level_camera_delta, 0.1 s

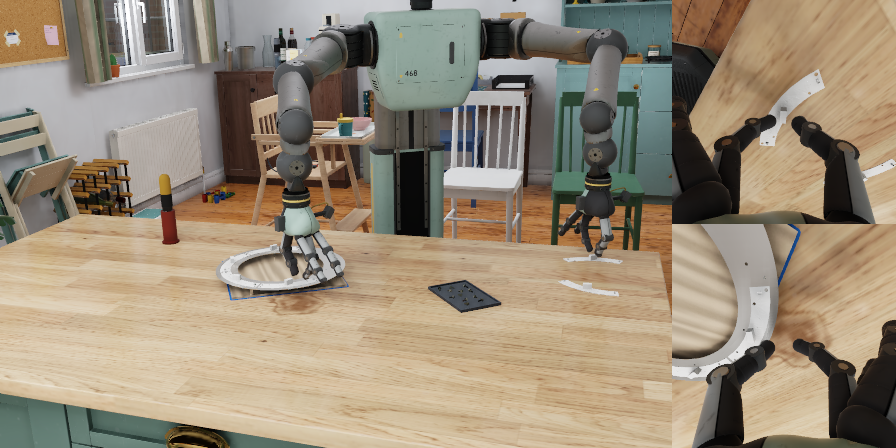R -99 558 1536, 0 100 -2, 68 -2 -74, 20, tips 0 -20 145, 23 102 129, 0 18 146, -23 101 131. L 600 590 1714, 0 100 1, 29 0 -96, 17, tips 0 18 145, 23 -102 129, 0 -17 147, -23 -102 129. Base. Camera 622, -1 28 96, 100 4 0

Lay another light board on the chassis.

R500500500500500500501t500500500i500500500m500499500r500502498 L500508499500500500501t500500500i500501501m500500500r500500500 B500500500
